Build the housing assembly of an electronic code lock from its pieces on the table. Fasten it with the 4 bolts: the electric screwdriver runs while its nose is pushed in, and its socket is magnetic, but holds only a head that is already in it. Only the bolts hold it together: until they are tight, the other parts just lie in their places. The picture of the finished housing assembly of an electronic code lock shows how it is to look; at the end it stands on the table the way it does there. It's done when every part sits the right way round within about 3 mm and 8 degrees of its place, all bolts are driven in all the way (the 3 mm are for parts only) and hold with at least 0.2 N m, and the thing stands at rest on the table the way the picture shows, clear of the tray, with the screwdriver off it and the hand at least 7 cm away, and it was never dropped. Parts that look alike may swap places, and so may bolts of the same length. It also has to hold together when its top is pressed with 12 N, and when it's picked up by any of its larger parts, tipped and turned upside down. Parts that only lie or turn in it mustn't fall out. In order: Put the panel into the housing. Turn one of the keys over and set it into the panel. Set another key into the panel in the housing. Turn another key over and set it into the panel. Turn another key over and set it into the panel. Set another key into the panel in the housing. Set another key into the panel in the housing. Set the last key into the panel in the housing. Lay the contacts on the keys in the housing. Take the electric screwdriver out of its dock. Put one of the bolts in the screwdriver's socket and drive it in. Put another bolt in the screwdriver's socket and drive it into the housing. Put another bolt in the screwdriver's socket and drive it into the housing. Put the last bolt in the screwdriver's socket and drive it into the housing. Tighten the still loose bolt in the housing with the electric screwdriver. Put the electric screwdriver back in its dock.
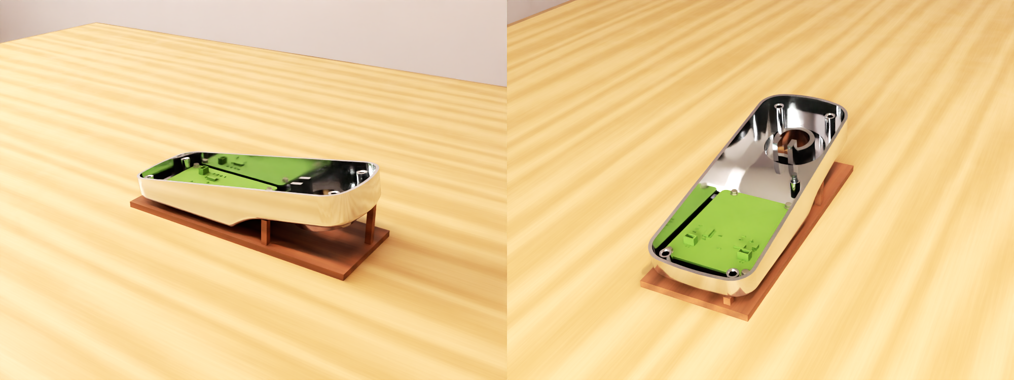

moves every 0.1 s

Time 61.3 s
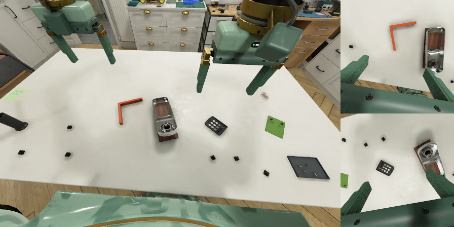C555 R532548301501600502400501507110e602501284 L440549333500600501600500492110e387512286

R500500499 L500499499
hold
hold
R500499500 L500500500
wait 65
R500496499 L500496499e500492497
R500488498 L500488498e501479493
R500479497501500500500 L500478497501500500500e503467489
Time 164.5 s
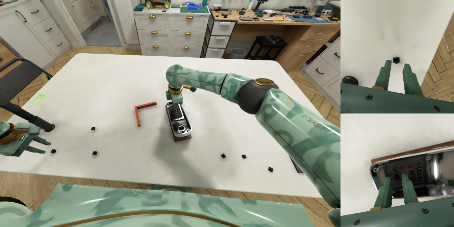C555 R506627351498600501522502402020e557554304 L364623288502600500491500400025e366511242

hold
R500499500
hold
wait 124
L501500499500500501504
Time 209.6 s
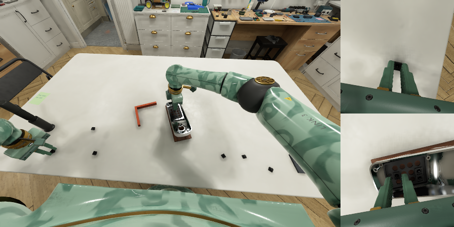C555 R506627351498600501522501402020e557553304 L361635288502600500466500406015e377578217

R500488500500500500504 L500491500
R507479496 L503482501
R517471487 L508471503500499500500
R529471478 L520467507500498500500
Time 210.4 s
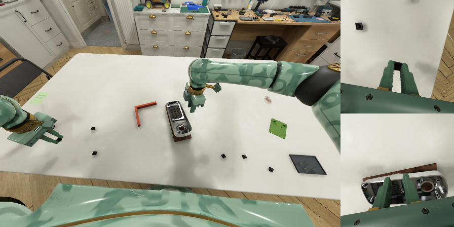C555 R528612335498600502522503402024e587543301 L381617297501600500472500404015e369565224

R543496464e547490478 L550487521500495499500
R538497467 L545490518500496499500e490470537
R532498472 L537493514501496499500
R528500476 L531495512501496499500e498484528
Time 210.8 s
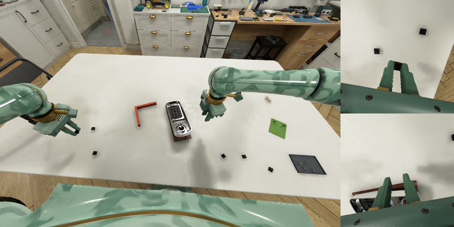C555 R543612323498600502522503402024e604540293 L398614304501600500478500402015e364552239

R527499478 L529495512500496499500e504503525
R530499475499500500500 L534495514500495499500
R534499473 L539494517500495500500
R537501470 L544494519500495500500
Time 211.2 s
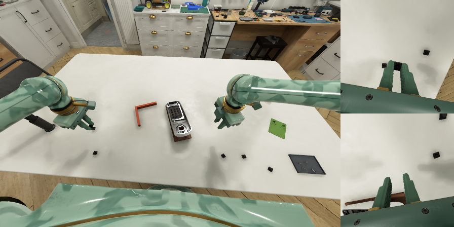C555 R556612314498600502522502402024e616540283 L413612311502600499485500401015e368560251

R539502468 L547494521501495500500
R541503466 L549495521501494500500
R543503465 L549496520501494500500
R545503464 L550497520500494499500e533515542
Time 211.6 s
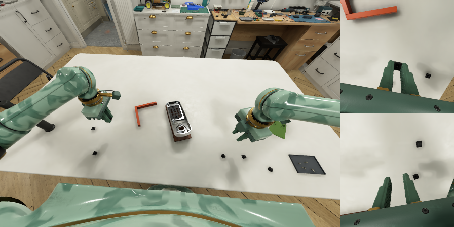C555 R574613300498600502522502402024e630540264 L433611320501600500493500400015e379569269

R546504465 L549498519500494499500
R545506465 L548498520501493500500
R545507465 L547498521501493500500e538506534
R544508465 L548500521501494499500
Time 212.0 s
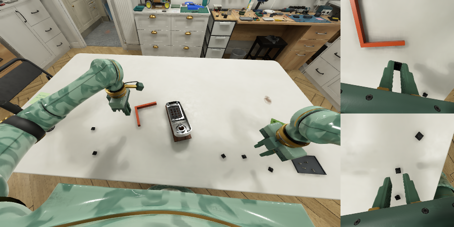C555 R593615286498600501522502402024e638539237 L453610329502600500503500400015e394572285

R542510466 L549503521500494499500
R535511471 L549503521501494499500
R527511478 L548503520501495499500e546504521
R518510485 L548505520501495499500
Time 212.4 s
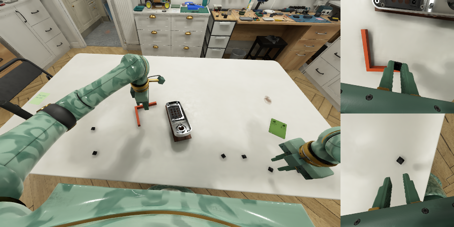C555 R606620275498600501522501402024e638536217 L473611338502600500510500401015e412573297

R510509491 L548507520500495500500
R505507496 L549509521501495500500e554504510
R502505498 L548512520501495499500
L543518518501495499500
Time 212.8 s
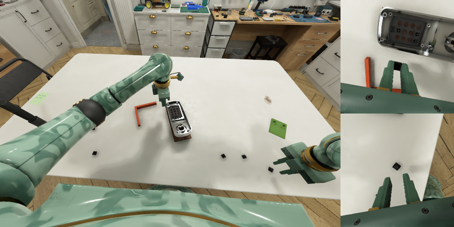C555 R608623273498600501522501402024e638535215 L493615347501600500518499402015e434574302

L536524516501496499500
L523528510
R500500500 L509527504
L501521501
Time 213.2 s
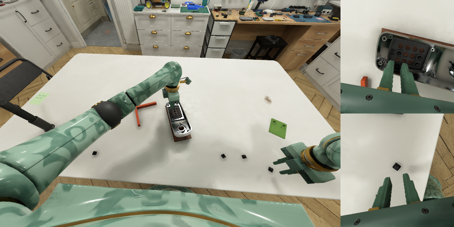C555 R608623273498600501522501402024e638535215 L501626350501600500520500402015e448575301

L499515499
L499509499
hold
L499502500
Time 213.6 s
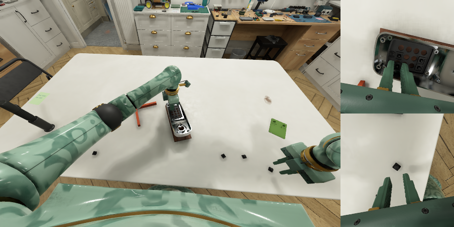C555 R609623273498600501522501402024e638535215 L501629350502600501520500402015e448577300

hold
hold
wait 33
L500500499500499500500
L499503499
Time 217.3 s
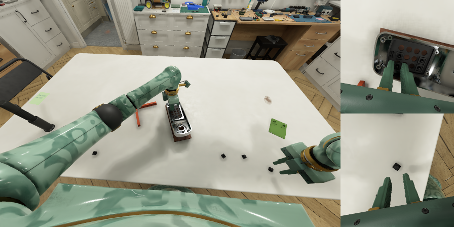C555 R609623273498600501522501402024e638535215 L501630350502600500521500402015e448577300

L498504499500499500500
L499504500
L500503500
L500503499
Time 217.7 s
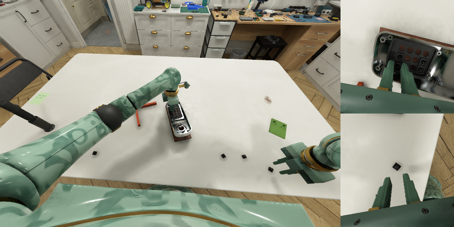C555 R608623273498600501522501402024e638535215 L501631350502600500521500402015e448578299

L500502499
L500501499
hold
L500501500
hold
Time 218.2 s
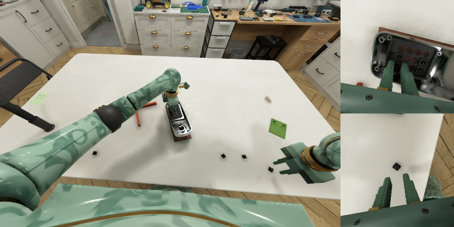C555 R609623273498600501522501402024e638535215 L501632350502600500522500402015e448578299

hold
L500500500
hold
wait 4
L500499500500500500514
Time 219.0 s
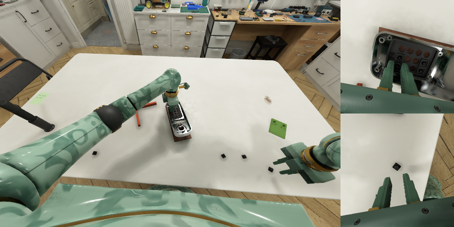C555 R609623273498600501522501402024e638535215 L501633350502600500522500402016e448578299

L500499500500500500504
L500501500500500500495
hold
hold
hold
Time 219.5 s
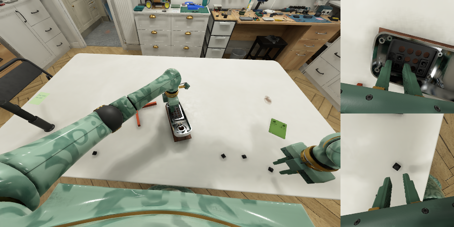C555 R609623273498600501522501402024e638535215 L501632350502600500522500402023e448578299

hold
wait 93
L499497499500500500495
L500493499
L500490500
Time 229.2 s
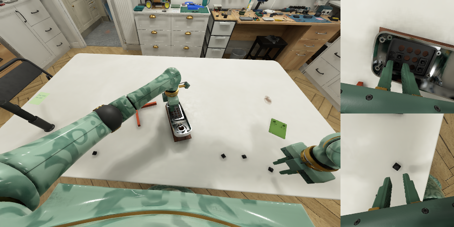C555 R609623273498600501522501402024e638535215 L501631350502600501522500402018e448578299

L500487500
L499489500
L499494500
hold
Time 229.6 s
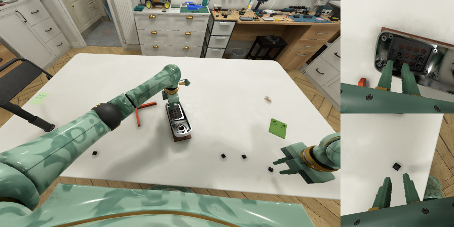C555 R609623273498600501522501402024e638535215 L500627350502600500522500402018e447577300

hold
hold
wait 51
R501502500500496500496
R503506500500489500500
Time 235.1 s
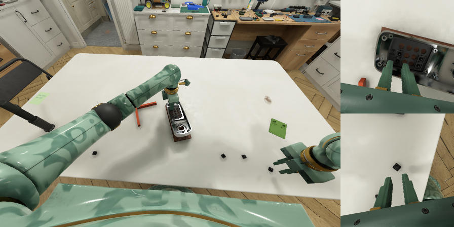C555 R609623273498600501526501403020e638535215 L500627350502600500522500402018e447577300

R504510500500482500500
R503511500500477500500
R503512500500474500500
R502512500500473500500
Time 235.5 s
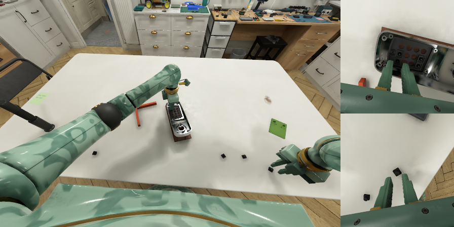C555 R610628274498600499556501417020e638536218 L500627350502600500522500402018e447577300

R501513501501474500500
R500514500501476500500
R500512500500483500500
R500509499500492500500
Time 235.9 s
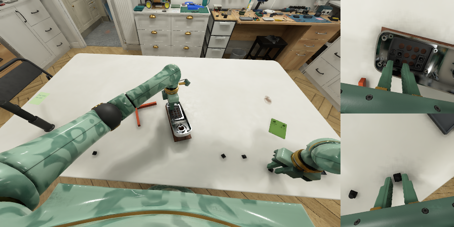C555 R610634274498600499578501437020e639537221 L500627350502600500522500402018e447577300

R500505499
L500499499
R500500500
hold
R500500500500500500489
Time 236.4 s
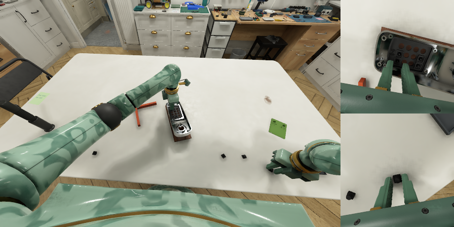C555 R610635274498600499578501438020e639537222 L500627350502600500522500402018e447577300

hold
hold
hold
hold
R500499500500500500497
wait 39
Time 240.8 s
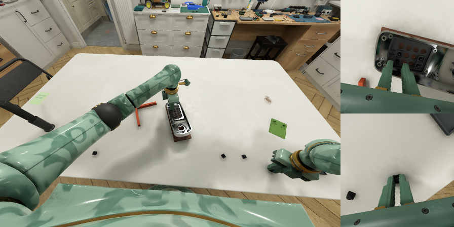C555 R610635274497600499578501438010e639537222 L500627350502600500522500402018e447577300

R499497499 L500496500
R499493499 L500489500
R498483501500501501500 L502481498500501495506
R496471502500503504500 L504472496499503485500
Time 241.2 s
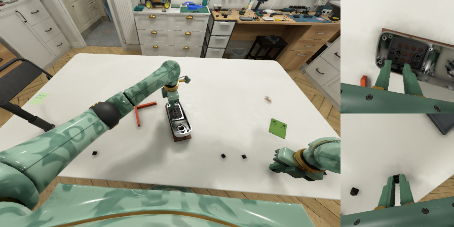C555 R609630274496600499578502437010e638536220 L501622350507600500520499402024e446576301

R489462506500505508500e497496481 L504468493498504477500
R477459511500508514500 L503469491499505473500e469513491
R466462518499511518500e500501499 L504473489499505472500
R459467523499513521500 L505474487500505471500
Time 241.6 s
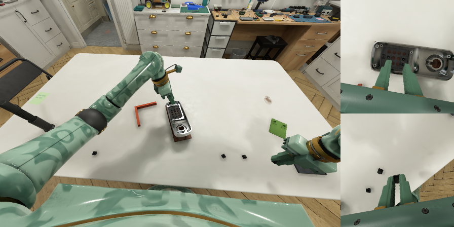C555 R599613279476597501567517427010e638534215 L503608346543590498512492401024e434580298

R455473526498513523500 L504478484500505471500e479523477
R453474527496513524500 L503477484501505471500
R453477526495513525500 L503478482501504471500
R454480526494513526500 L503481481501504471500
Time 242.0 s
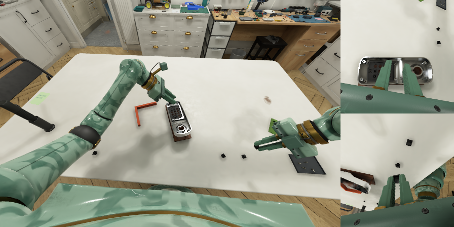C555 R580605290446584502544531415010e639536225 L505599339576565496502492400024e426591288

R456482527493513526500 L504481481502504471500
R456482526492512526500 L504481479502503471500e504529464
R456483526491511526500 L504481476503502470500
R456485527490510526500e496507535 L506482474503502470500
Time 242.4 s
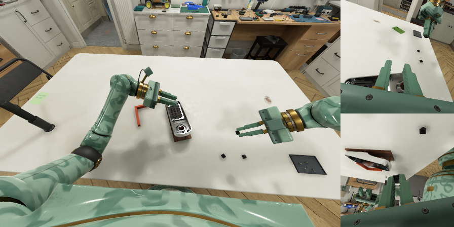C555 R562598300420560503518530406010e638539236 L506591330595530495496498400024e427602273

R460487525491509523500 L507484476503501474500
R467489520492507518500 L508489482502501481500
R473492515493505515500e494517520 L509494487501501486500
R475493514494503514500e494527513 L510495490501500488500
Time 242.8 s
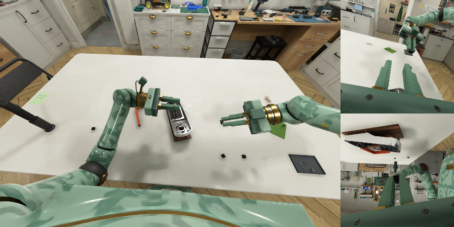C555 R548594308408538505504521402010e636543248 L510587324600504495495502400024e433608262

R471492516493503515500e490541512 L511496492501500491500
R462488522491504519500 L511497495
R456488525490504521500 L510499498
R456490525490503520500 L506500499
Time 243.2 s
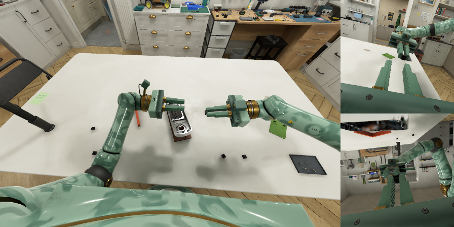C555 R532589316401514505496508400010e629562255 L514585322600498495495503400024e438609259

R462493519492502516500e470546515 L503500498
R471495512494502511500e475535509
R480497507497501507500
R487498503498501504500e488515503 L500500500
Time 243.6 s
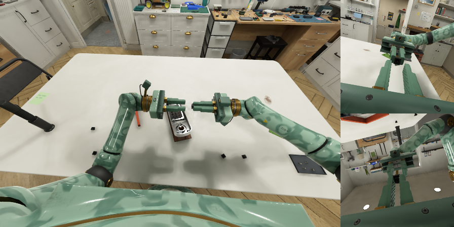C555 R521587321400499506494499400010e619577260 L515586321600499495495503400024e439610258

R491499501499500502500
R495499500499500501500e494508499
R497499500
hold
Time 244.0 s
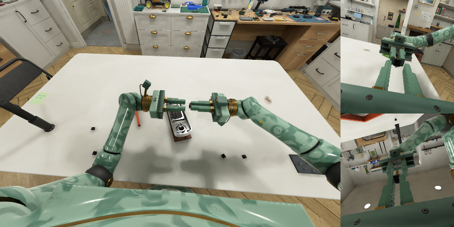C555 R519587322400498506494498400010e616580260 L515586322600499495495503400024e439609259

hold
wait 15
L503499499500500499497
L507500498500501498500
L510500498
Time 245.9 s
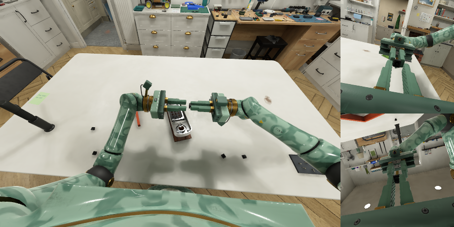C555 R519587322400498506494498400010e616580260 L516586321600497494494503400021e440610258

L509500499
L506499499
hold
hold
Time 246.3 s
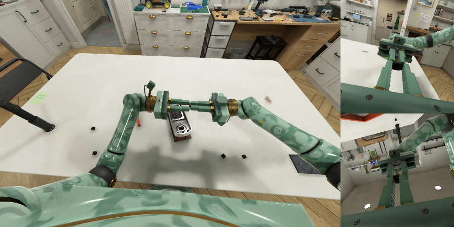C555 R519587322400498506494498400010e616580260 L519586321600497494494503400021e442609259

hold
L500500499500500500490
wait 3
L500499499500500500495
hold
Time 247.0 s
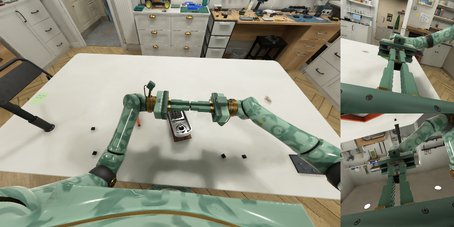C555 R519587321400498506494497400010e616580260 L519586321600497494495504400015e442609258

hold
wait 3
R500500500500501500514
hold
hold
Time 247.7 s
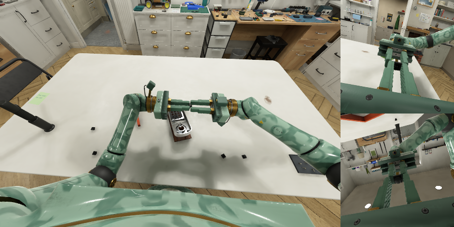C555 R519587321400498507493497400024e616580260 L519586321600497494494503400014e442610258

R500499500 L500500500
hold
R505499499
R510500498e502502494
R513500498
R512500498
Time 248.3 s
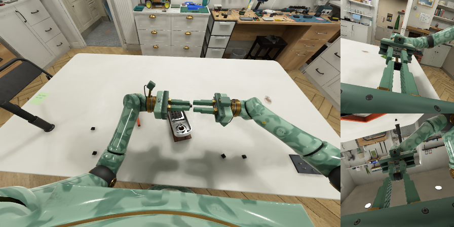C555 R522587321400498507493497400024e617580258 L519586321600497494494503400014e442609258

R508499499e500502495
hold
hold
hold
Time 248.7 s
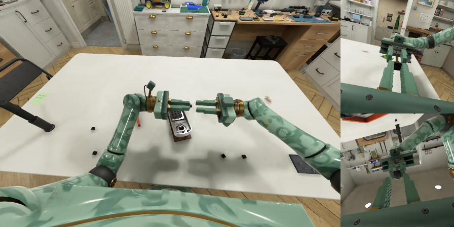C555 R524588321400498507493497400024e617581256 L519586321600497494494503400014e442609258

hold
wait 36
R503500497500500499500 L500500502499500502500
R509502493500500496500e506497492 L499503507499500505500
R519505486500500490500e513492484 L499506515499500512500
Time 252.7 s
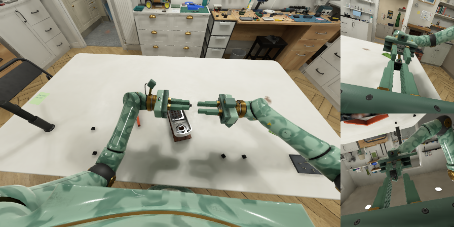C555 R527588319400502507493498400024e619580255 L519587323600502494494502400014e441609260

R529509479499500482500 L499509523498500520500e491486534
R536512475498500476500e530463478 L498512528497499526500
R538514474498500473500 L497514529497498529500
R537516475498499472500 L495515527498497530500
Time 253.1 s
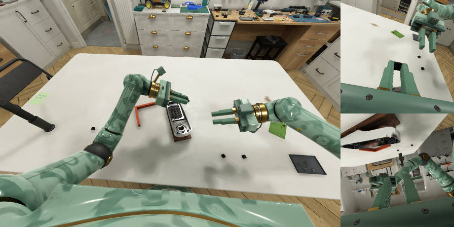C555 R542594309407536507492499400024e630567246 L518593335593537494496495400014e436601276

R536515476498499471500 L494516524498497530500
R535515477497499471500 L494517522498497529500
R535515478497500471500 L493518522498496529500e507470532
R535516479498500471500 L493520520499496529500
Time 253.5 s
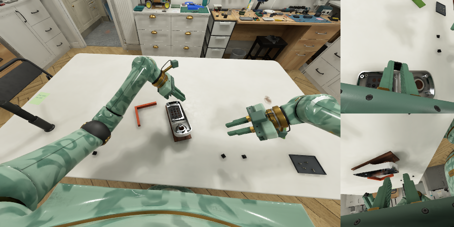C555 R557600301429570505492499400024e636552240 L515601344569572496504491400014e435589291

R535517479498499471500 L494522518499496530500
R536518479498499471500 L494524515500495530500
R537520479497500471500 L493525513500495529500
R537523479498500471500 L493527510501495529500
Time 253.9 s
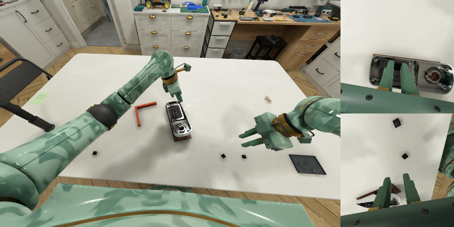C555 R573608292463593503492500400024e638545237 L512612350534594497514492401014e443578300

R536527480498500472500 L492529508501495529500
R529529484498500476500 L493529505502495525500
R519527489499500482500 L495528502502497518500
R510522494499500488500 L497523500501499510500
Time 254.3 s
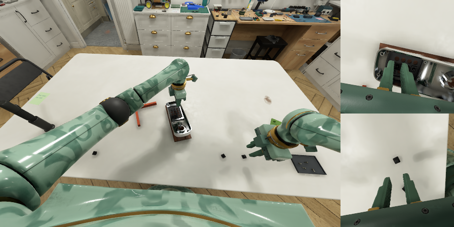C555 R583619287493600502492502400024e637548237 L509624352503600500521499402014e455572302

R504515496499500492500 L499516499
R502509498 L500510499
R500506499500499498500 L501506499
R500504499 L501503499
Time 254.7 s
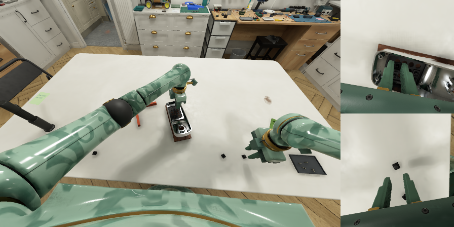C555 R584623286498600502493502400024e636552239 L509628352501600500521500402014e458572301

hold
hold
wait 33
L499501500
L499502500
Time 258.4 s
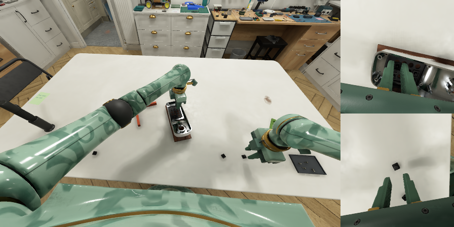C555 R584623286498600502493502400024e636552239 L509629352501600500520500402014e458573301

L499504499
L500505499
L500504500
L500503500
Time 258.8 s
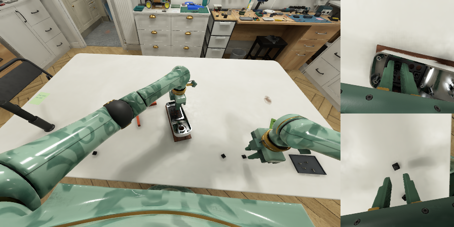C555 R584623286498600502493502400024e636552239 L509631352501600500521499402014e458573300

hold
L500502499
L500501500
L499501500
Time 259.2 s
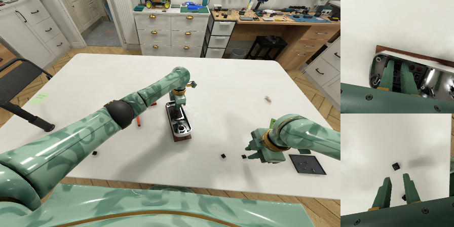C555 R584623286498600502493502400024e636552239 L509632352501600500520500402015e458573300

hold
L500501499
hold
L500500500
